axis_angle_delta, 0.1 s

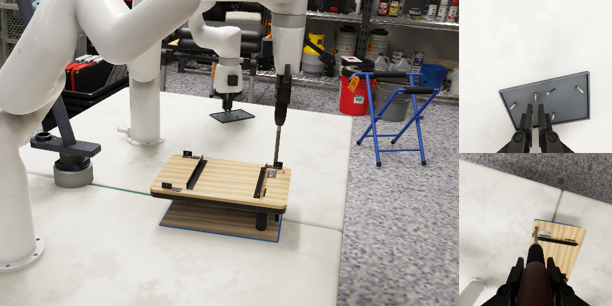R 526 74 296, 2 1 -100, 26 -97 -1, 34. L 246 657 50, 2 -4 -100, 82 57 -1, 8. Camera 670 -1010 610, -22 89 -40, 96 26 5

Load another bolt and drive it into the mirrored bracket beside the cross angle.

right position: 0.0 0.0 -0.4; gripper: 0.0
left position: 0.0 0.0 0.0; gripper: 0.9
